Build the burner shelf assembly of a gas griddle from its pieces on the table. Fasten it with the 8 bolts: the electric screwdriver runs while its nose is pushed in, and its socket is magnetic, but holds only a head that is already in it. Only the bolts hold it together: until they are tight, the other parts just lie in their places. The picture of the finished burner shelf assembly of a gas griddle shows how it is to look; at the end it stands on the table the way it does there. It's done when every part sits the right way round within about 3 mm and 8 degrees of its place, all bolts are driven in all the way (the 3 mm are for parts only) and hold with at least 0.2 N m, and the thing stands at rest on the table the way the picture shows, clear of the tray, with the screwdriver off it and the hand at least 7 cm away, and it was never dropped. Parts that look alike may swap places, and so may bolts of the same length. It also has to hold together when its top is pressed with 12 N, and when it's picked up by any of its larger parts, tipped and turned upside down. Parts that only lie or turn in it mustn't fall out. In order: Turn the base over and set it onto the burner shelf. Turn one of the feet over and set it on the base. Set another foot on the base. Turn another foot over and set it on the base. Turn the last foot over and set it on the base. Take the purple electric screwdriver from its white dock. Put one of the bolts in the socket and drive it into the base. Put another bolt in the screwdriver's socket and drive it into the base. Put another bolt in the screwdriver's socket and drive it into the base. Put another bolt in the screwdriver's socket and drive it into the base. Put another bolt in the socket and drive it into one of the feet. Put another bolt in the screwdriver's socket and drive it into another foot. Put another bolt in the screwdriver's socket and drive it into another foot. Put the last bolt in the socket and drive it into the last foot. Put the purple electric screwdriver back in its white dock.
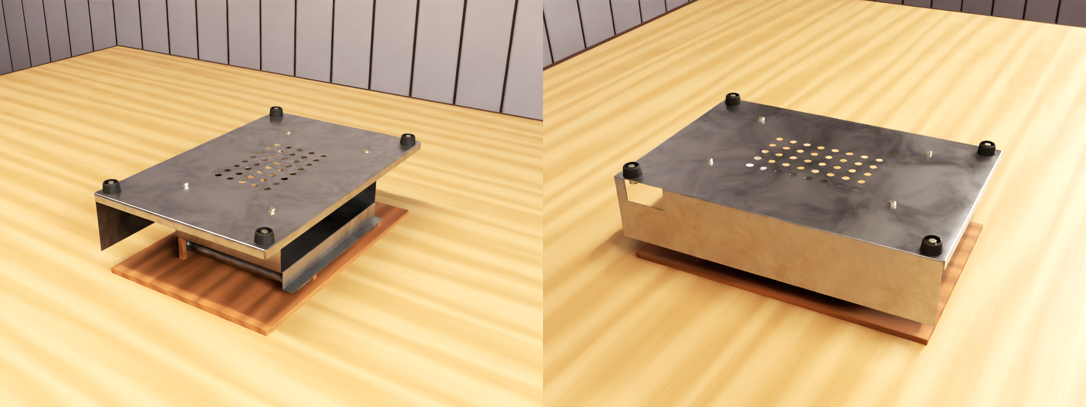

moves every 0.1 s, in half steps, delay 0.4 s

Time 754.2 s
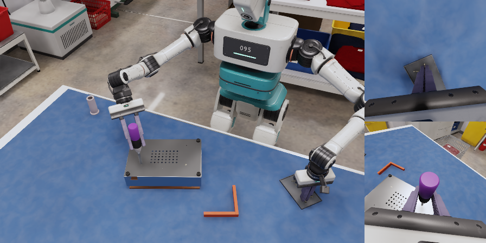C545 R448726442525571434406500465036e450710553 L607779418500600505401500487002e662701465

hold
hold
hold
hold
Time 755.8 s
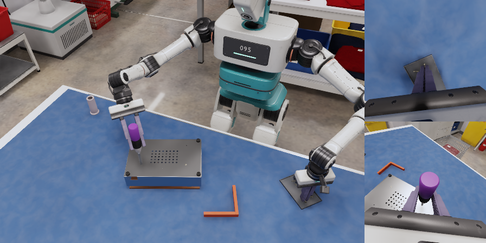C545 R448726442525570434406500465036e450710553 L607779418500600505401500487002e662701465

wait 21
L500500500
L500490500
R500510500 L497476500500502500500
L486462500497506503500
R500510500 L469454503493512507500
L441456505487520513500
L417462507484528518500e499490496
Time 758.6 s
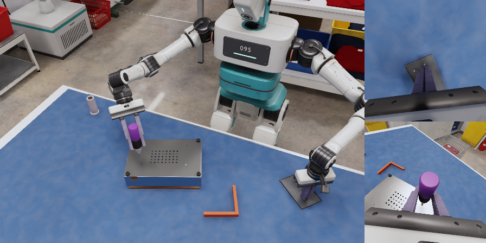C545 R448726442525571434406500465036e450710553 L607778418500600505401500487002e662701465

R500510500e497500503 L404466508481532521500
L401466511480532523500
L402468515480532523500
L402470518480532523500
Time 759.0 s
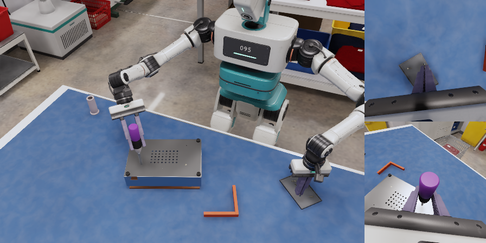C545 R448727442525571434406500465036e450710553 L598768419493600498400493500002e663698465

R500510500 L400468515480532523500
L398468514480532523500
R500510500 L401472514479532524500
R500512500 L404476516479534524500
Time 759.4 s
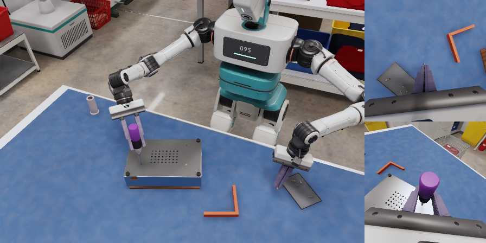C545 R448727442525571434406500465036e450710553 L576761421475596487406479527002e661698464

L407478519480534523500
L407482519479532521500
L404484519480532523500
R499510501 L401488519479534524500e463518491
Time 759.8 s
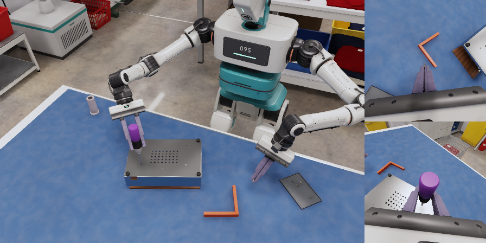C545 R448727442525571434406500465036e450710553 L554754425455587481420470553002e656700462

L397488518477536525500
R501510501 L392488519477536525500
L394490523477536525500
R501512499 L397492526476538527500
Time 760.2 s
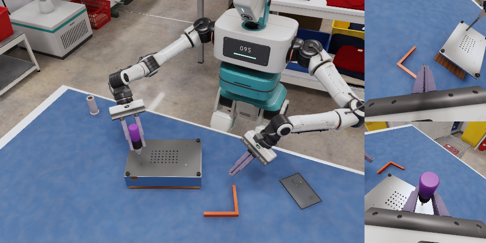C545 R448727442525571434406500465036e450710553 L533750429437575482442469576002e649704460

L394494526476538527500
L392498525477536525500
L395502525477536525500
R501510501 L402506523477534525500
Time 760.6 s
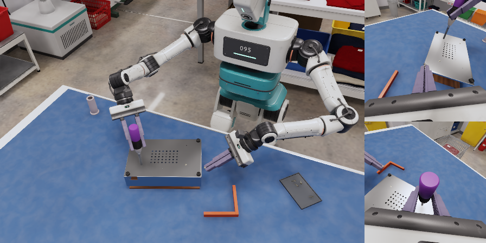C545 R448727442525571434406500465036e450710554 L509748434420559491472476593002e638710458

L422514518483526520500
L446522517489518514500
L470528510493510507500
L489530503497504503500
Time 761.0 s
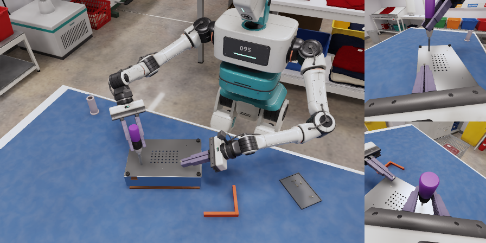C545 R448727442525571434406500465036e450710553 L486747440410542507504491600002e620718459

L499522501
L501514499
L501510499
L501508499
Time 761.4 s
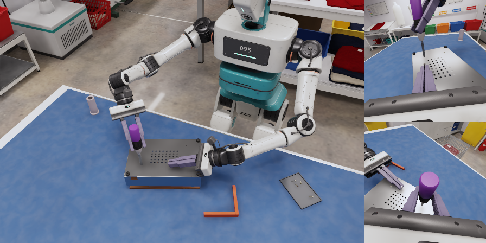C545 R448728442525571434407500464036e450710554 L475752443407535516517500599002e605726465

hold
hold
hold
hold
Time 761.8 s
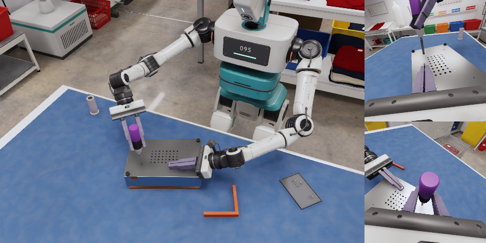C545 R448727442525571434406500465036e450710554 L476755443407534516517500599002e604727467

hold
hold
hold
hold
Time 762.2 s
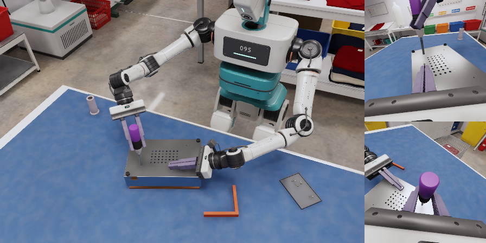C545 R448727442525571434406500465036e450710554 L476755443407534516517500599002e604728467

hold
hold
hold
hold
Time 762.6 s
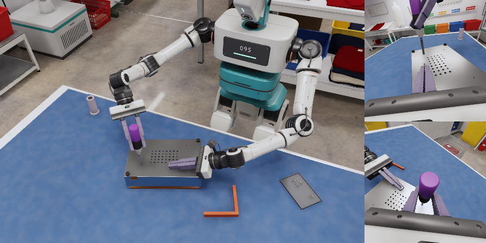C545 R448727442525571434406500465036e450710554 L476755443407534516517500599002e604728467

hold
hold
hold
hold
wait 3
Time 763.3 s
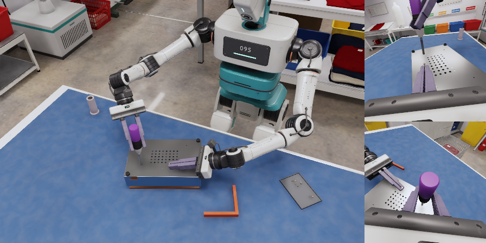C545 R448727442525571434406500465036e450710554 L476755443407534516517500599002e604728467

hold
hold
hold
hold
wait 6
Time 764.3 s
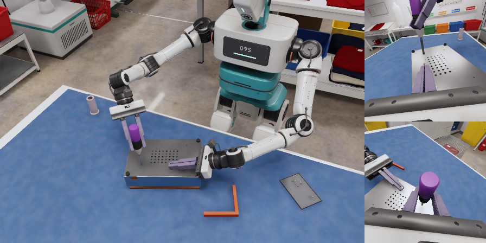C545 R448727442525571434406500465036e450710554 L476755443407534516517500599002e604728467

hold
hold
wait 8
R500508500
R501500499
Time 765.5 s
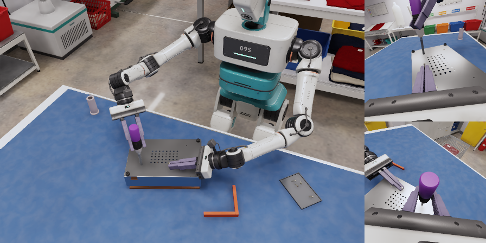C545 R448727442525571434406500465036e450710554 L476755443407534516517500599002e604728467

R503494500
R503488500
R501476501
R501458501
R503452500 L501502499
R509462497 L501496499
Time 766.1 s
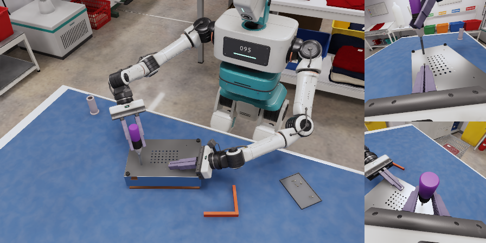C545 R448727442524571434406500465036e450710553 L476755443407534516517500599002e604728467

R527474496 L511484497500498500500
R558480496 L531470497500496503500
R583484496 L557466497500494503500
R596488495 L578472496500492506500
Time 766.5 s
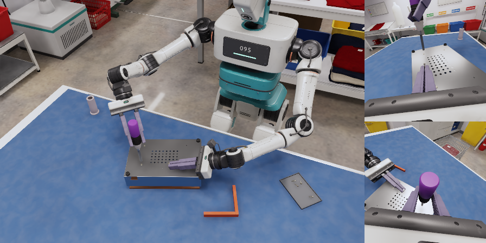C545 R449720442525571434406500465036e450706552 L475755443407534516517500599002e604728467

R599490492 L589480496501492507500
R599492492500498500500 L596484495501492507500
R598492493 L599490495500492508500
R599492489 L598498496500490508500
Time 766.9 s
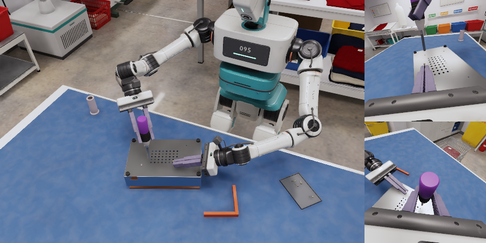C545 R460716442524571434406500465036e451707550 L482750442407534512513500599002e614727464

R602492486 L596508498500490508500
R602492489 L599514498500490508500
R602492492e528494463 L599520498501490507500
R600490491 L595526496501490507500
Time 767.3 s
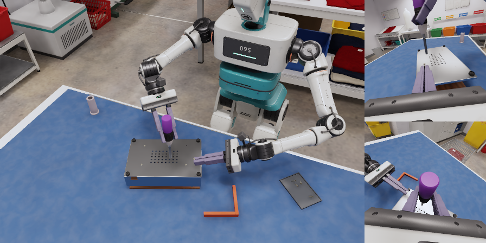C545 R482715440524571434406500465036e454709546 L503746441404529505506501600002e637728467

R599488489 L585530495500490506500
R599490492 L568524495499492504500
R596492495 L545514497500494503500
R598494496 L521508499
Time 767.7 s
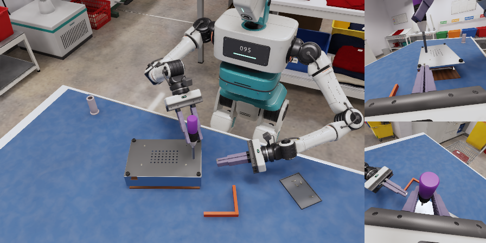C545 R504713438524571434406500465036e461709537 L525749440403524497497500600002e658729477

R592498496
R572504496
R547512496
R523514497499498499500
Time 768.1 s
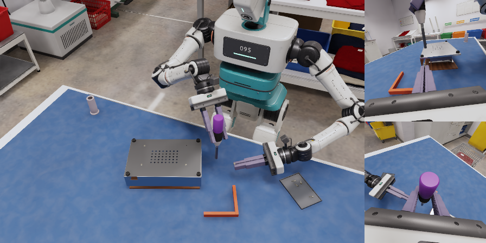C545 R526712436524571434406500465036e470707528 L540754440403520491491500600002e668731487

R507514499
R500510500
R499504501
R499500501
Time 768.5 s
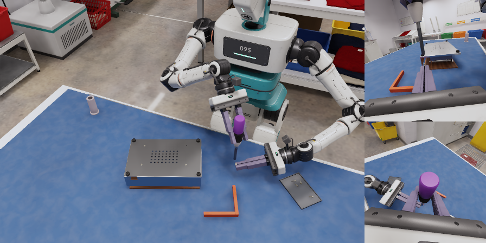C545 R542713435524571434406500465036e479706522 L541754440403520491491500600002e668731488

hold
hold
hold
hold
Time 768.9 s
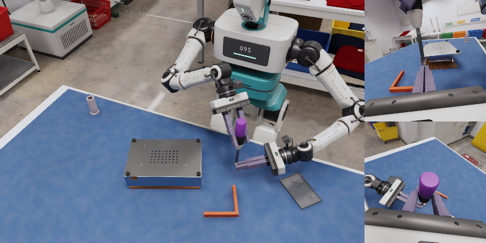C545 R543716434525571434407500464036e480708522 L541754440403520491491500600002e668731488

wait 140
L499500501499500504500
L499500501499500510500
L497500500500500514500
L497498500498500516500
L500500500499500510500
hold
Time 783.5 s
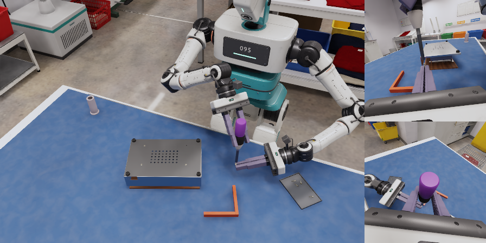C545 R543716434525571434407500464036e480708522 L541754440402519491491500600002e668732489

hold
hold
hold
hold
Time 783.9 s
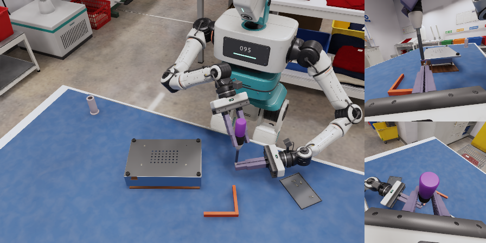C545 R543716434525571434407500464036e480708522 L541754440401510491491500600002e665739494

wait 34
R500502500
R500510503
R500516506
R500516503 L500498500
R499514501
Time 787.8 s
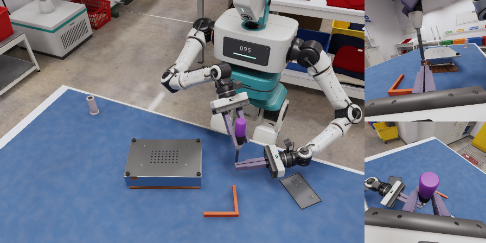C545 R543716434525571434407500464036e480708522 L541754440401510491491500600002e664739494

R497510500
R497508500501502501500
R499508501
R501508501
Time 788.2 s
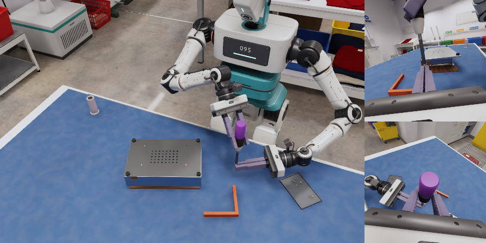C545 R543719435525571434407500464036e479710523 L541754440401510491491500600002e665739494

R500508503
R500508503
R500510503
R501512501
